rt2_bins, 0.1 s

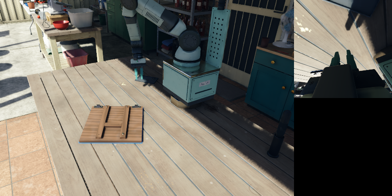R 175 -282 84, 10 29 -95, -90 43 4, 24. Camera 830 963 729, -43 -75 -49, -87 50 0

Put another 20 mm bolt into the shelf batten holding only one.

0 112 120 126 129 125 115 190
